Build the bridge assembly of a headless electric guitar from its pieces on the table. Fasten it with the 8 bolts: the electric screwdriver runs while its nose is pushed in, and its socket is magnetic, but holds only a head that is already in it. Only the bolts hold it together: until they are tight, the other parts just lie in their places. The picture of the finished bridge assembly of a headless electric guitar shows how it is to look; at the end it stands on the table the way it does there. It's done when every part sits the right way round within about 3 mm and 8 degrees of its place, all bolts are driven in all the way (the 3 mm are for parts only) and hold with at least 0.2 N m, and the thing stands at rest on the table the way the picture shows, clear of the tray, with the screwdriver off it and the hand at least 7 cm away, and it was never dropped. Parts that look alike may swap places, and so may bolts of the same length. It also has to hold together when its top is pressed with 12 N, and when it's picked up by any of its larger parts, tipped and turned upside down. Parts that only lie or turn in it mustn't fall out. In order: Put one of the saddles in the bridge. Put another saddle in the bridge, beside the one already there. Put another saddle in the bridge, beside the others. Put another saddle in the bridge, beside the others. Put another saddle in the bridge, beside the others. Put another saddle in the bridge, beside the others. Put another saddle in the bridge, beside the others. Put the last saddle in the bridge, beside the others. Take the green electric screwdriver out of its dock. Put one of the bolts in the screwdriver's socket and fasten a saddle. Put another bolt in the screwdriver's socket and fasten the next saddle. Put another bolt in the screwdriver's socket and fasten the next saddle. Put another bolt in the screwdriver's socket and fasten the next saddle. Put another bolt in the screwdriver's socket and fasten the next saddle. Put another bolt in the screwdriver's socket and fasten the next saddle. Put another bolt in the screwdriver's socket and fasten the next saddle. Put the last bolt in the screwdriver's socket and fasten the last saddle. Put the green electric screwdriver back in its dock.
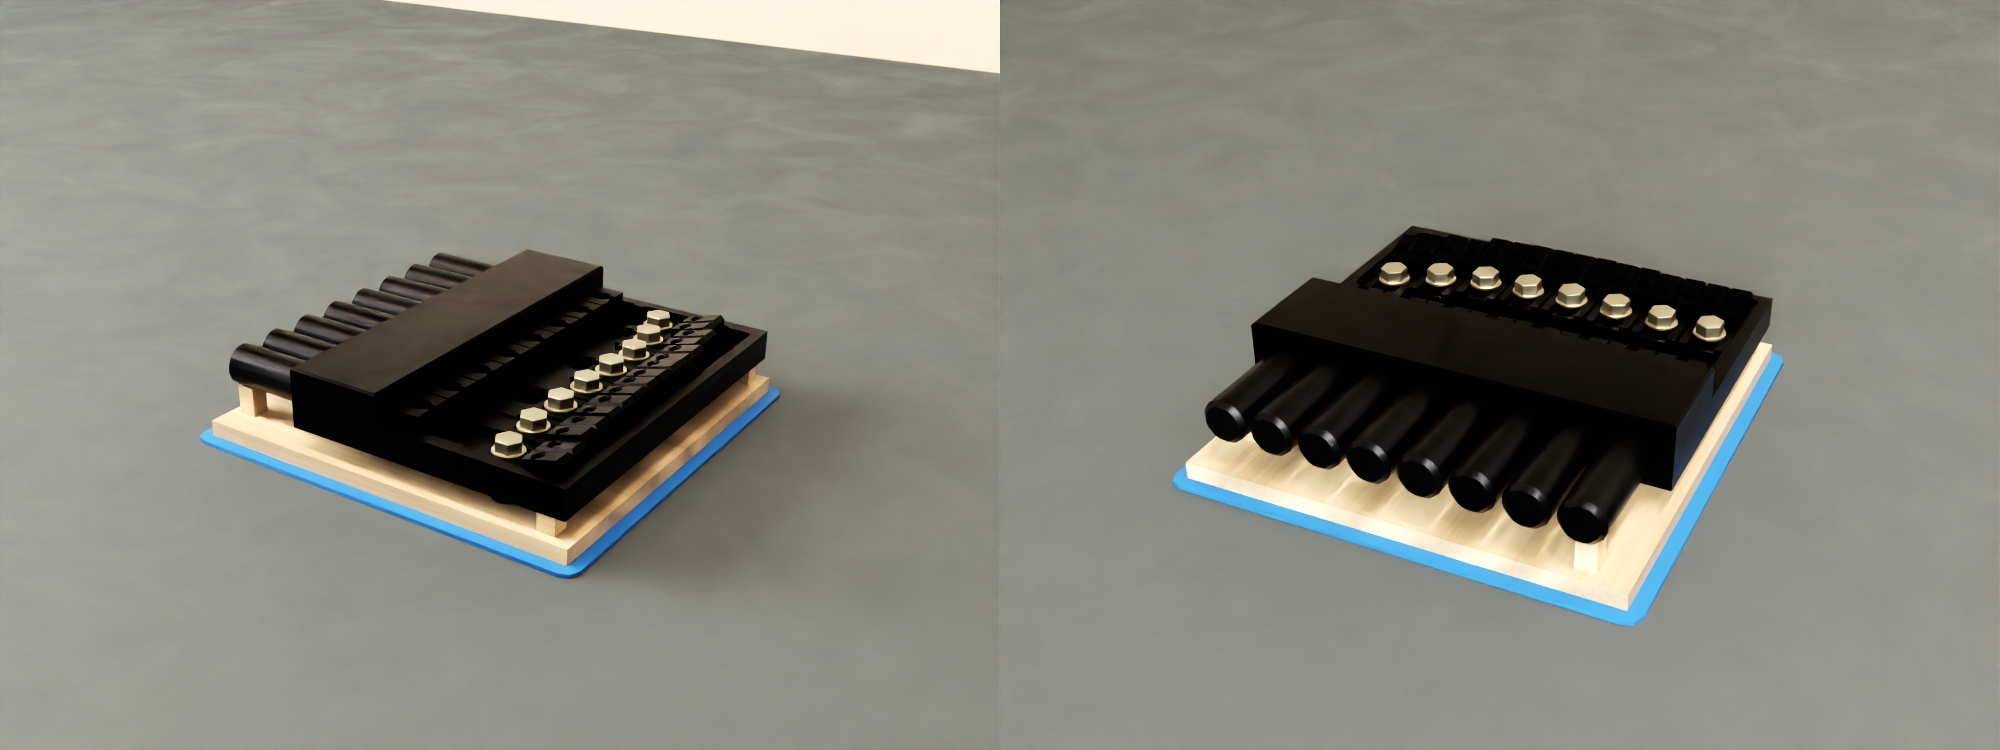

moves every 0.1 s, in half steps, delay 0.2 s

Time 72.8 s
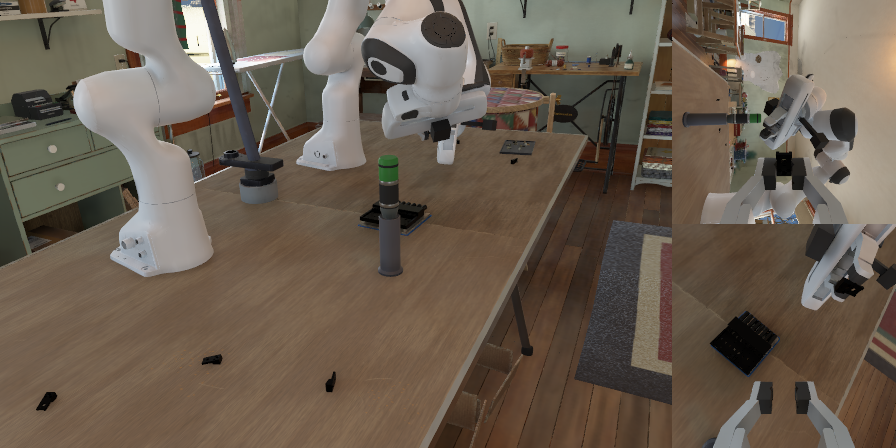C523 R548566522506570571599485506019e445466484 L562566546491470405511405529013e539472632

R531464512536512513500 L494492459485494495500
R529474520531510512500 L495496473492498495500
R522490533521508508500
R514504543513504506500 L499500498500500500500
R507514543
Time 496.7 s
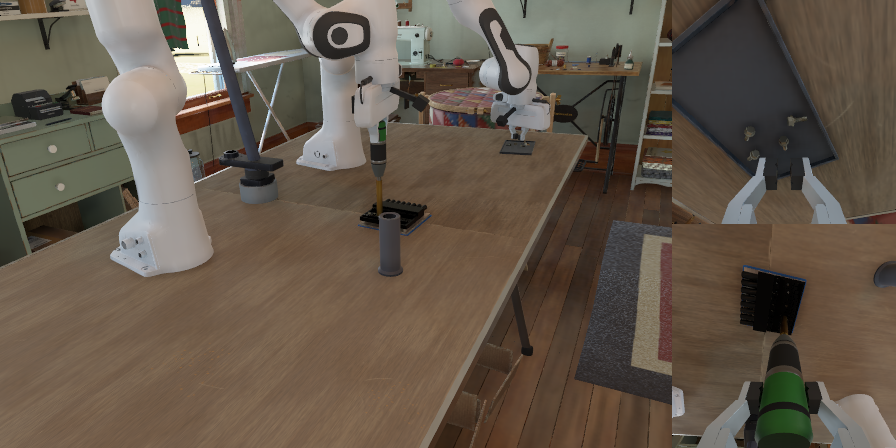C523 R520571535500600499464500407035e423457510 L644616684500600500438500579011e562485665

R500502500
R500500500
R497498499
R497500499
hold
R500500500
hold
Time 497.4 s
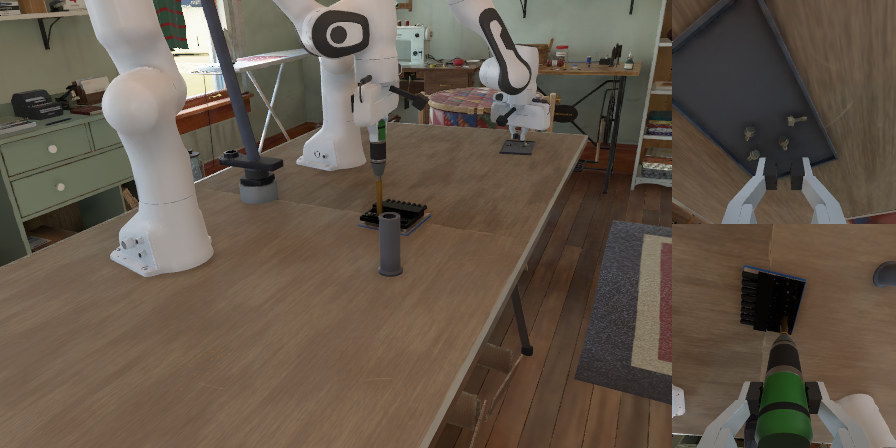C523 R520571535501600500464500407035e423457510 L644616684500600500438500579011e562485665

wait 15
L500502500
R500496500 L501510502
R500492500 L501514502
R500486500 L499514503
R503482501e491500508 L501508502
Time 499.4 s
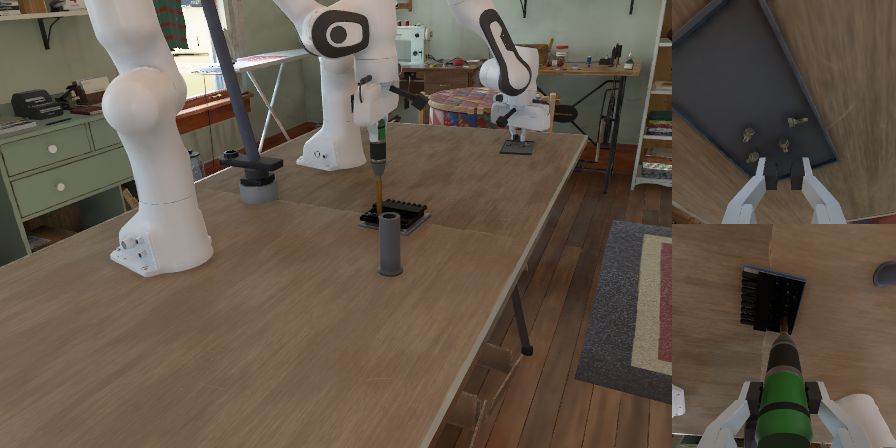C523 R520571535501600500464500407035e422457510 L644618684500600500438500579011e563486665

R503484501 L500506500
R503484501 L502504499
R499482498
R499480498 L500504500
R500478500 L498504501
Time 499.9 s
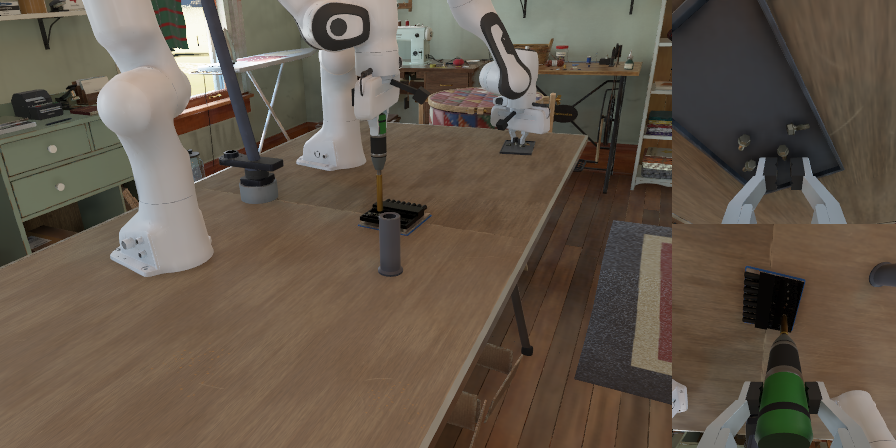C523 R520567535500600500464500407035e420457511 L644620684500600500438500579011e564487665

R501476502
R503476501
R503482501 L500500500
hold
R500496500
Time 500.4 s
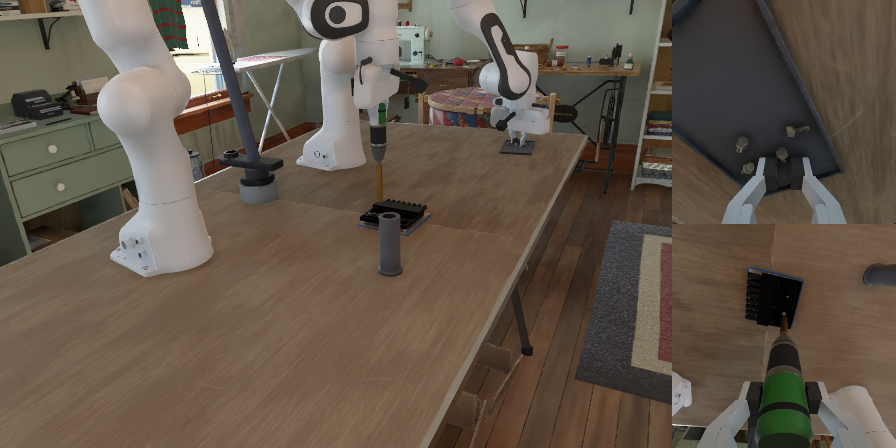C523 R521561535500600500464500407035e417456511 L644620684500600500438500579011e564487665

L500500500500500500489
hold
hold
hold
hold
hold
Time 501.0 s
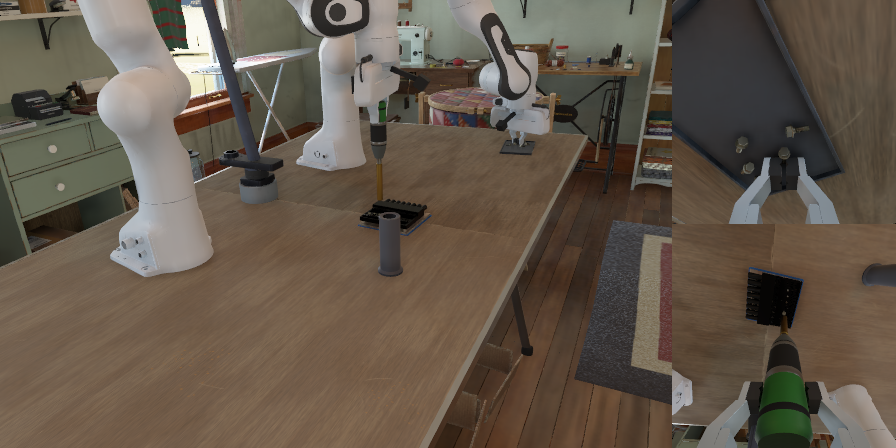C523 R521561535500600500464500407035e417456511 L644620684500600500438500579003e564487665

hold
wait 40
L500494500
L496474498
L491450489497500502500
L476434472492498502500
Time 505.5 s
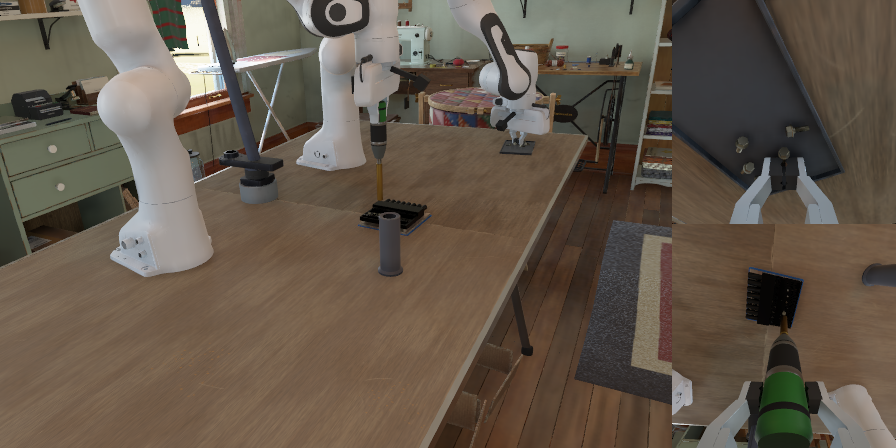C523 R521561535500600500464500407035e417456511 L644619684500600500438500579003e563486665

L457434456485494507500
L440444440480492510500
L431456432475488513500
L423464427470488516500
L421470427466486518500
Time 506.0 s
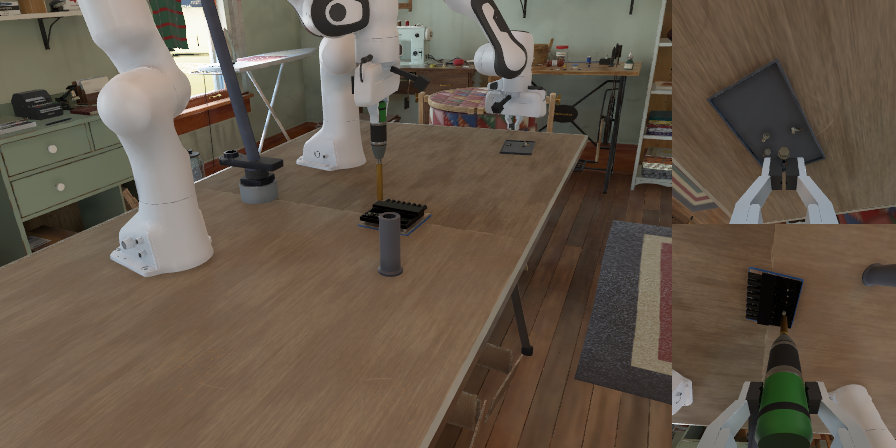C523 R521561535500600500464500407035e417456511 L633604673496599489435506575003e549472665

L422476421466486521500
R500492500 L423478418466488521500
R501474502 L424478420466488521500
R507454508 L424480420467488522500
R518436522 L425484419468488524500
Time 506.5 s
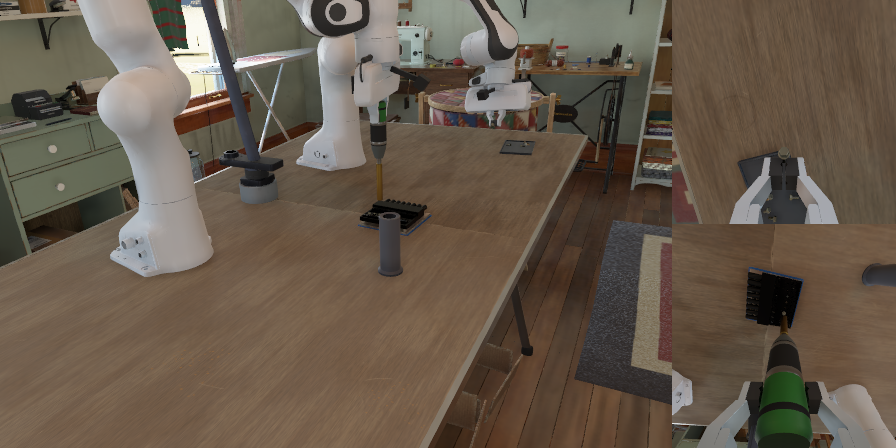C523 R521560535500600500464500407035e416456511 L613597653485590460424515563003e537465664

R527430537 L427488418469490521500
R537432553 L425492419467490522500
R544440562 L422494417468490524500
R550444570 L422494414469490526500
R552446571 L426492412469492526500
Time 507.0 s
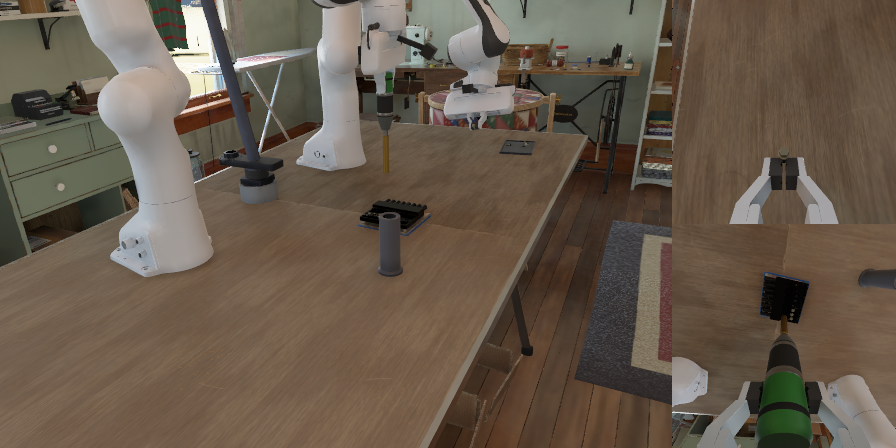C523 R527544544500600499464499407035e419457512 L593594632474571434415515550003e532463662

R556452574 L428490412469492526500
R560458576 L433490412468494524500
R558464580 L436492413469494526500
R559470581 L440492417471494525500
R559476581 L451492427476496522500
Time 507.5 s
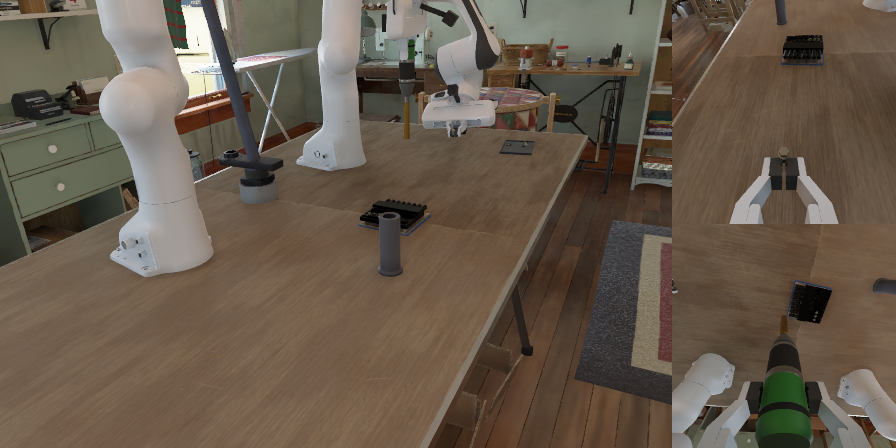C523 R542531564500600499464499407035e437461514 L573592609467544417409507540003e535464659

R560486583 L461494439482498516500
R562500579 L474496453487498510500
R559516570 L483498464492498507500
R542534550503500498500 L491498482
R523542530
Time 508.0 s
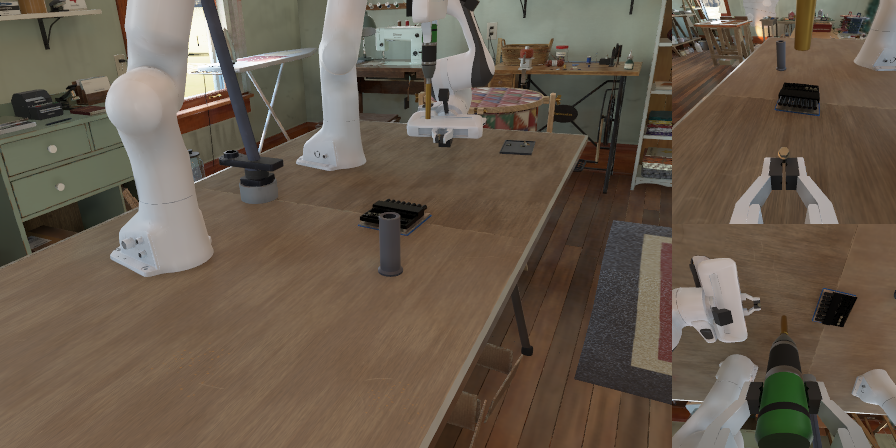C523 R558528585500600499464499407035e459473521 L563590592464524410407500537003e540466656

R509540511 L500500500
R502530499
R500514496
hold
L500498500
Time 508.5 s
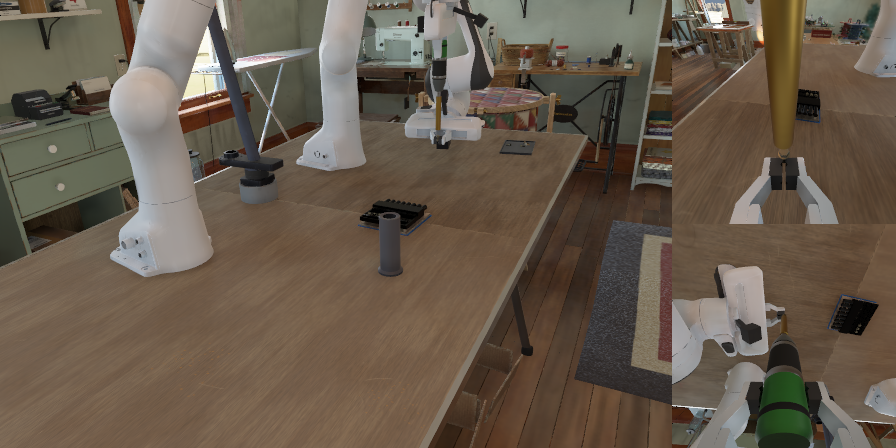C523 R562538590501600500464501407035e463477522 L562590591464523409407499536003e540466656

hold
hold
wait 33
R498500501
R498500504
R498502504
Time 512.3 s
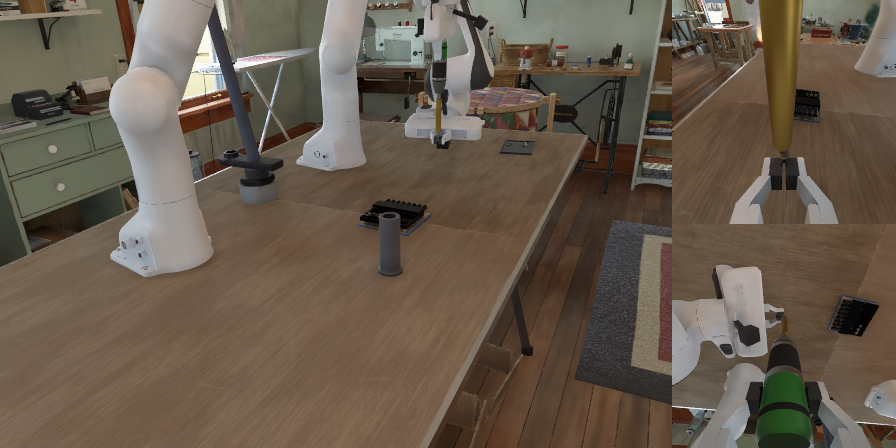C523 R562538590501600501464501407035e463476522 L562590591464523409407499536003e539466656

R498506501
R499506498
R502504499
R502502499
R500506500500498500500
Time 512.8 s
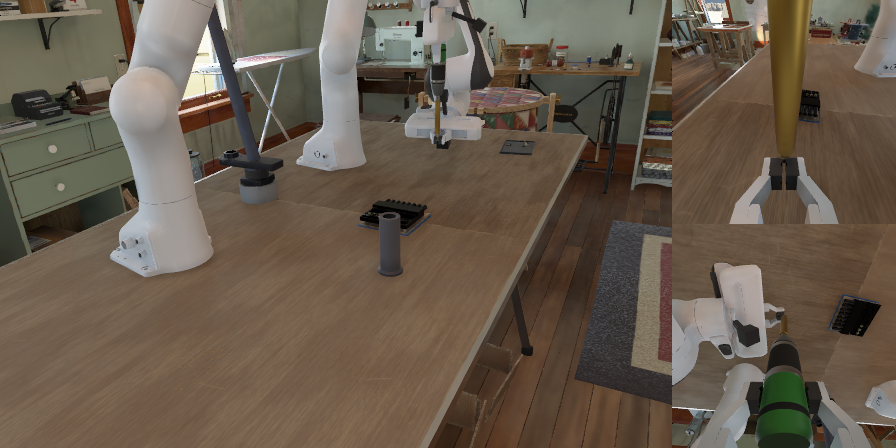C523 R562539590501600501464501407035e463476522 L562590591464523409407499536003e539466656

R500504500500486500500
R500502500500472500500
R500500500500466500500
R500500500500464500500
R498500501500464500500
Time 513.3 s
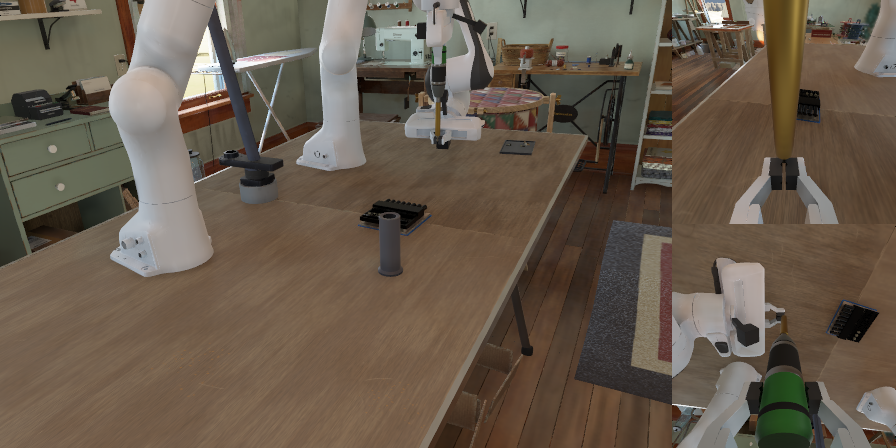C523 R562540590501600501477501403035e463477522 L562590591464523409407499536003e539466656

R500498500500464500500
R500496500500464500500
R500496500500464500500
R500496500500464500500
R501496502498464501500
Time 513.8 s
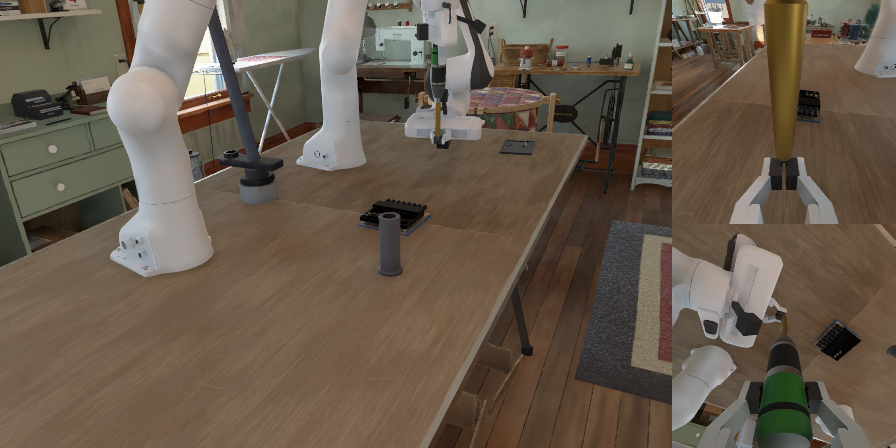C523 R562541590501600501512501401035e464477521 L562590591464523409407499536003e539466656

R501496502498464501500
R498496501499464498500
R499496498500464500500
R500496500500464500500
R500498500500464500500
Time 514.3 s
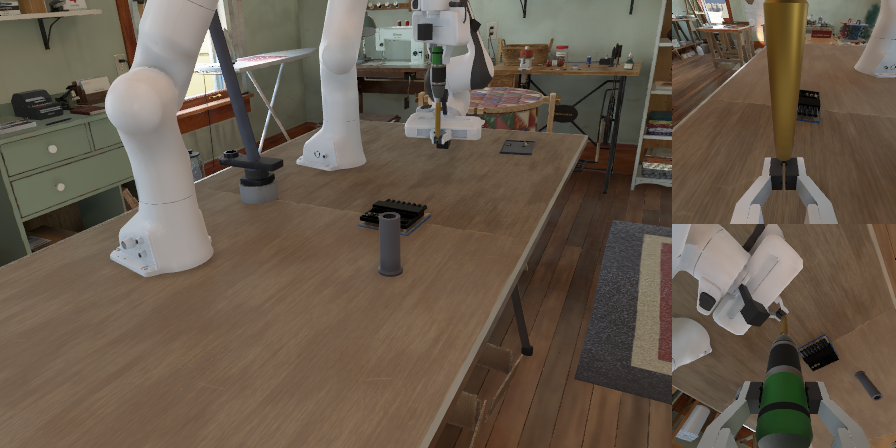C523 R562541591501600501545500411035e465477520 L562590591464523409407499536002e539466656

R498496501500464500500
R500498500500478500500
R500498500500498500500
R500498500500508500500
R500498500500510500500
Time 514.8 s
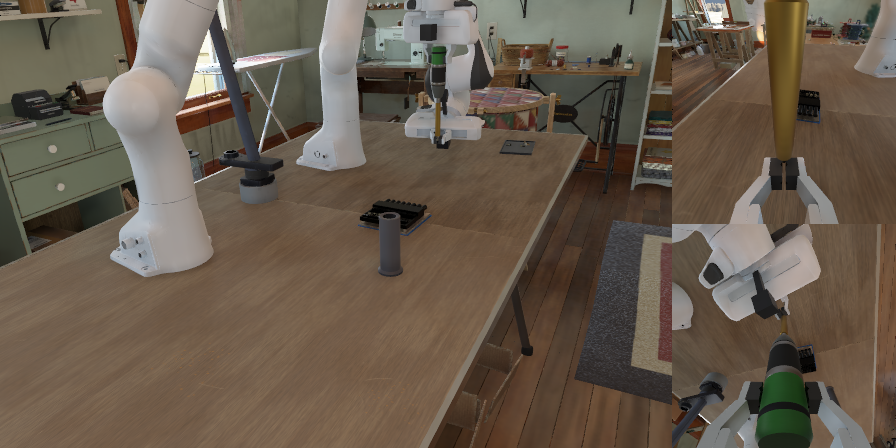C523 R562541591501600501567500426035e465478519 L562590591464523409407499536003e539466656

R500498500500504500500
R500500500500498500500
R500500500500496500500
hold
L500500500
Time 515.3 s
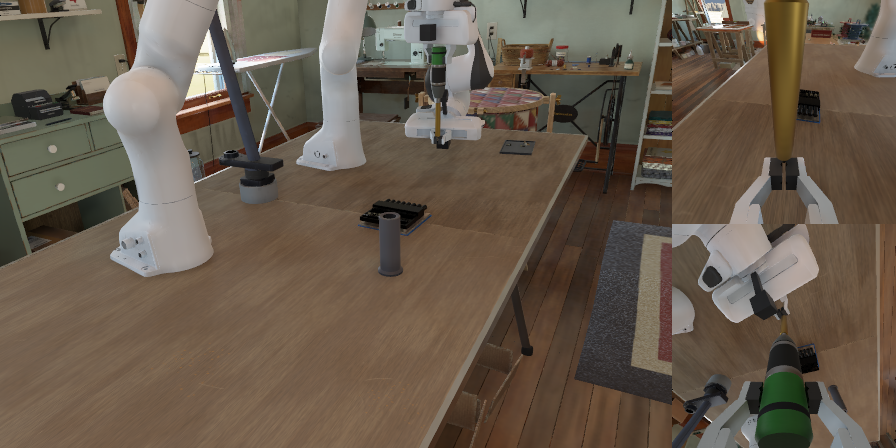C523 R562541591501600501565500424035e465478519 L562590591464523409407499536003e539466656

hold
Re489494516
R500498500
hold
hold
hold
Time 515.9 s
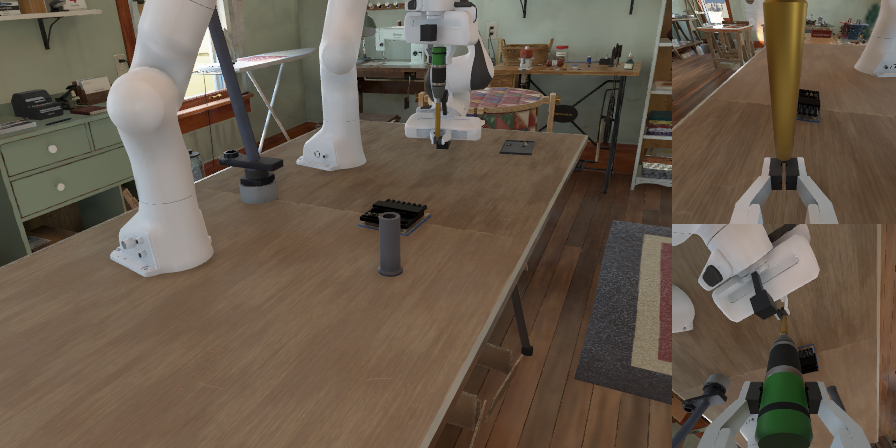C523 R562541591501600501565501424035e464477521 L562590591464523409407499536003e540466656

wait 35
L500500500500500500515
L500500500500500500508
hold
hold
L501500502
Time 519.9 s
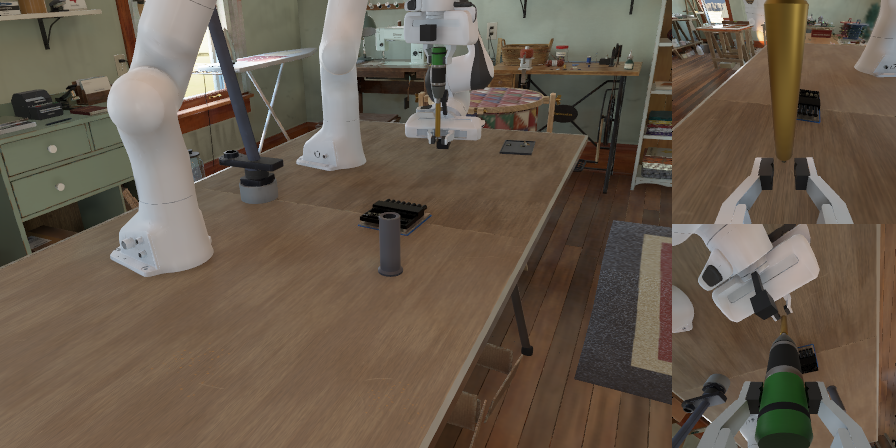C523 R562541591501600501565500424035e464477521 L562590591464523409407499536011e540466656

L508500516
R499498498 L516500535500500500503
R490498483 L530500554502502496500
R477498462 L539502565505502490500
R463498438 L547502570510504482500
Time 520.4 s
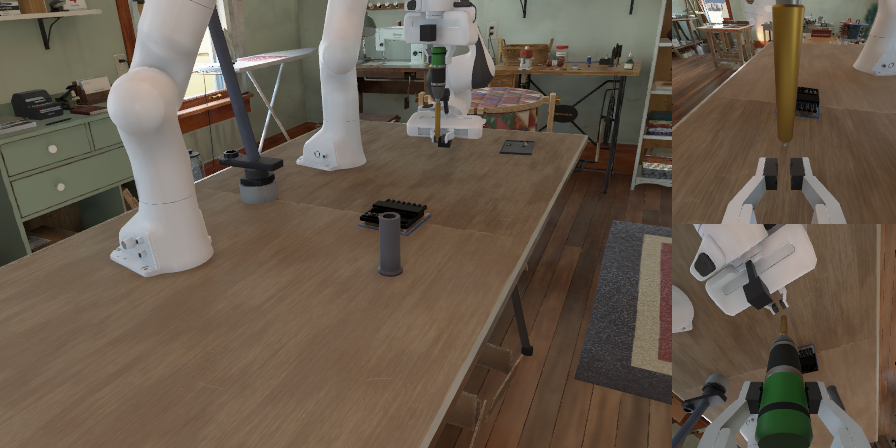C523 R561541589501600501565500424035e463476520 L565590597464524410407500537014e540466658

R452500424 L550504568514506477500
R444500412 L556502566519508474500
R439504411 L558502565522508470500
R439508411 L562504563523510468500
R440512412 L561508562522512470500
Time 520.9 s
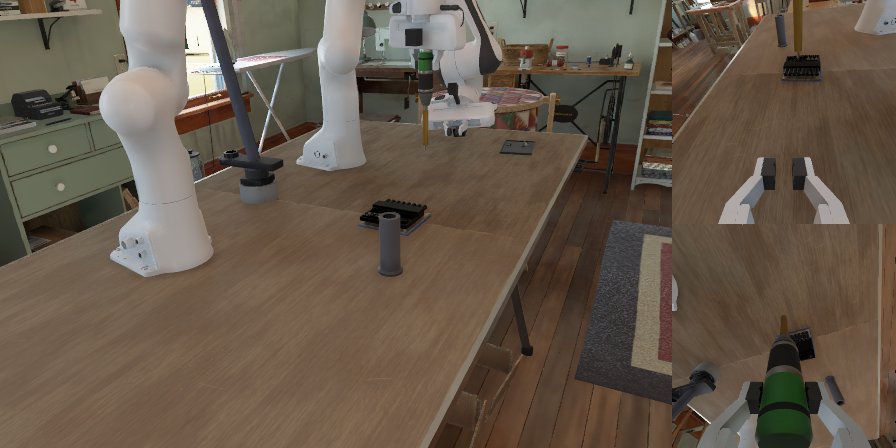C523 R548542569501600502565501424035e444463513 L579590616467543416411514543014e536464662

R439514411 L560506560522512470500
R436516413 L558502558524512469500
R436526417 L558504558525514471500
R442538423 L559508555526516473500
R451550431 L559512555526516473500
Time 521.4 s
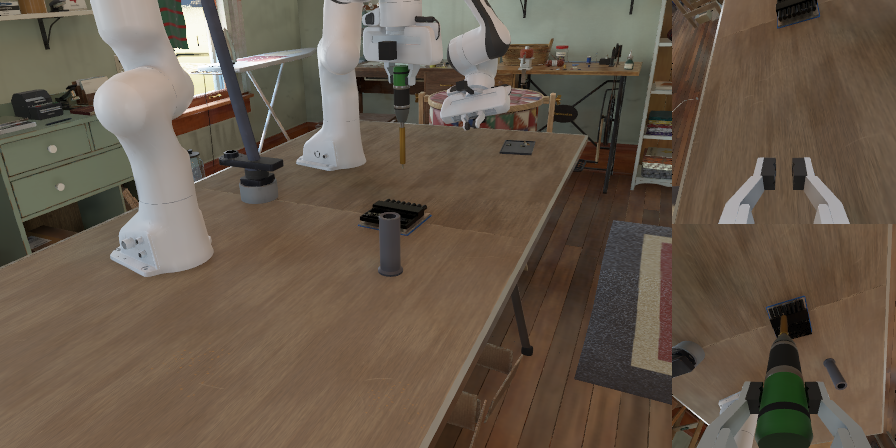C523 R531547546501600502565500424035e422457512 L595591632473567431423527557014e534464663

R464556440 L563508553526518473500
R478558460 L564510555525518476500
R489556478 L561510554525518476500
R496546493 L562514556525520476500
R502532499 L566512556526522477500
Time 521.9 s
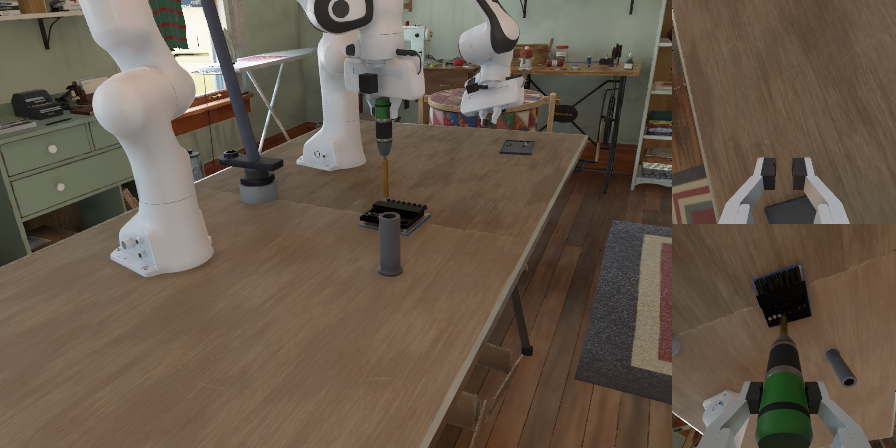C523 R523562533501600501565500424035e419457512 L611594647480586452440528575014e538465664

R503514501 L565516557527520479500
L562518556527520479500
L560526553528522481500
L563532551527522483500
L562538549527522483500
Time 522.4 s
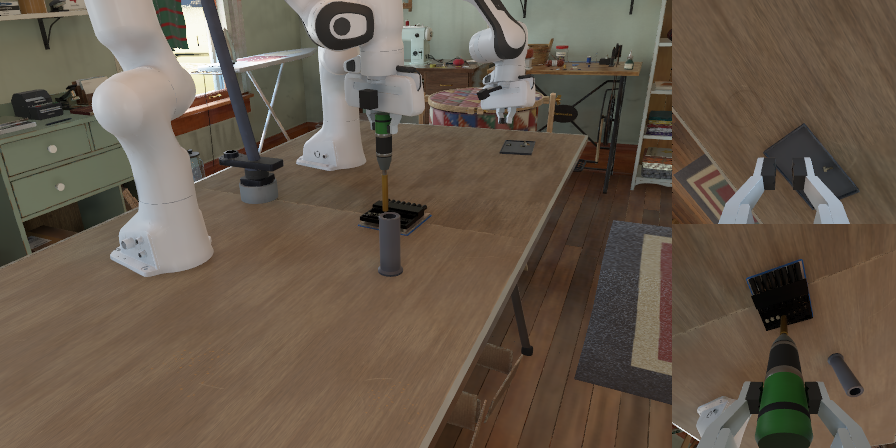C523 R523567532501600501565500424035e422457511 L630599664491598480464516592014e545470664

L558542546526522484500
L551550537521518488500
L540558532516512492500
L524556516510506494500
L511548503505502497500
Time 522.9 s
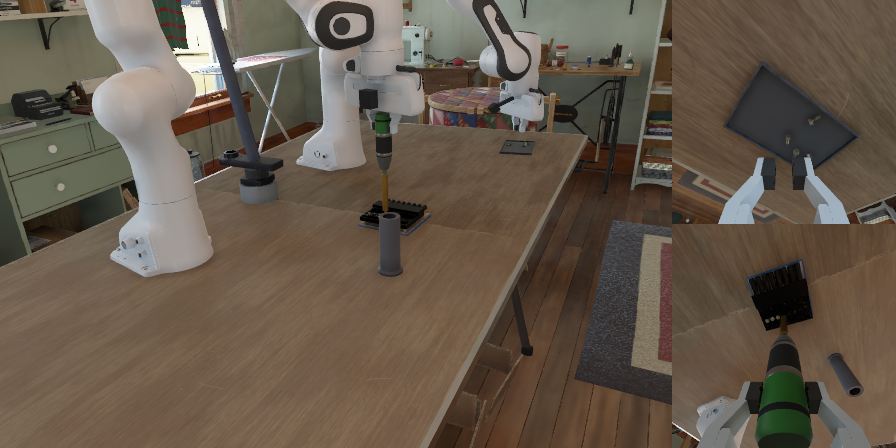C523 R523567533501600501565500424035e422457511 L642610674498600498479502598014e558480664

L503528498502502496500
L501512497
hold
hold
hold
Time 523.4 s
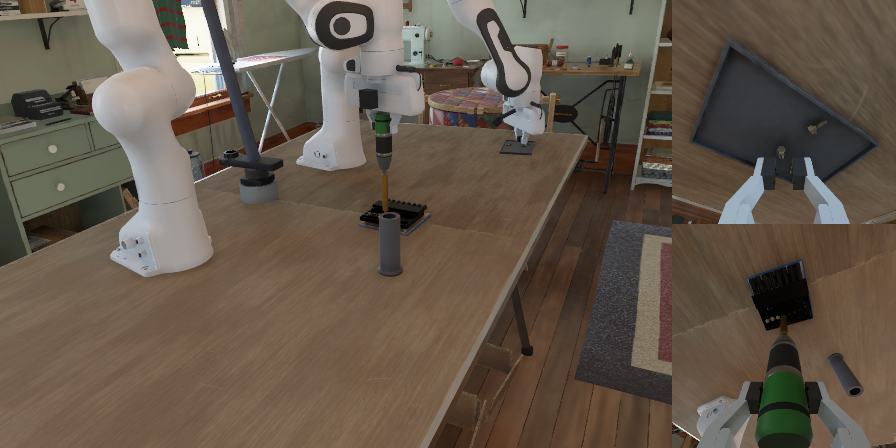C523 R523567533501600501565500424035e422457511 L644616675501600500481500598014e562484664

L500500500
hold
hold
hold
hold
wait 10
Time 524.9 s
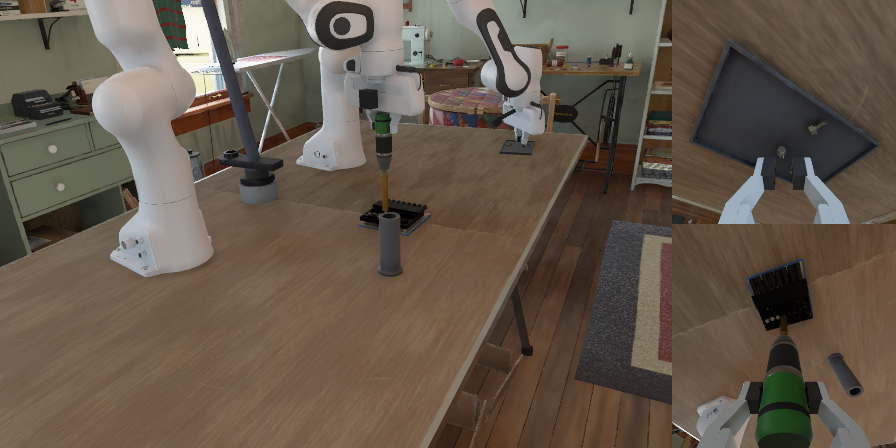C523 R523567533501600501565500424035e422457511 L644617675501600500481500598014e562484664

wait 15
R498500501
hold
R498502501
R498502501
R500504500
R501502502
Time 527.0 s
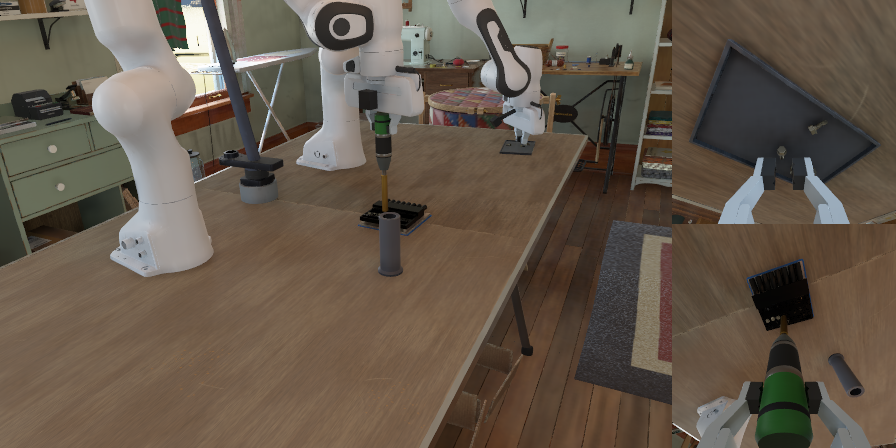C523 R523567533501600501565500424035e422457511 L644617675501600500481500598014e562484664

R500502500
hold
hold
hold
hold
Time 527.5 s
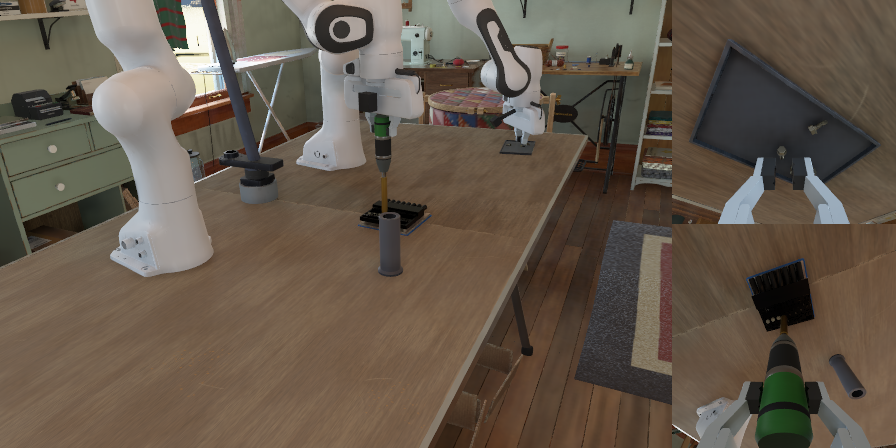C523 R523568533501600501565500424035e422457511 L644617675501600500481500598014e562484664

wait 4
R502500499
R502502499
hold
R500502500
R500504500
R500504500
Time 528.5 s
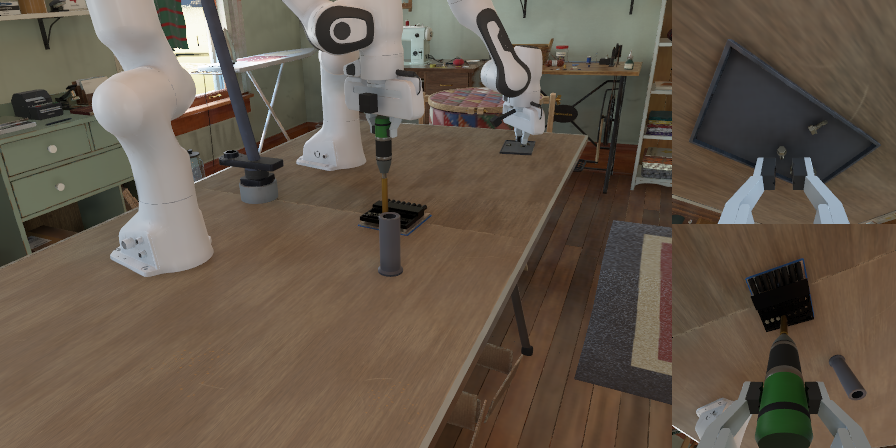C523 R523569533501600501565500424035e423457511 L644617675501600500481500598014e562484664

hold
R500500500
hold
hold
hold
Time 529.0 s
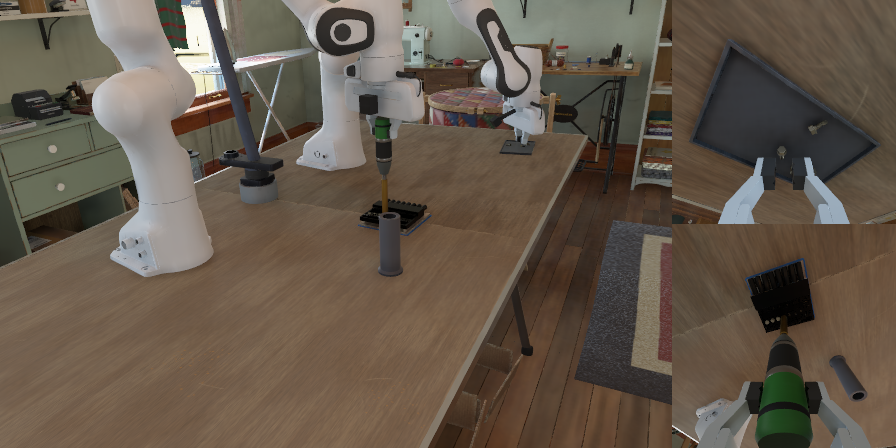C523 R523570533500600501565501424035e424457511 L644617675501600500481500598014e562484664

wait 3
R500504500
R500506500
R500508500
R500508500
R500508500
hold
hold
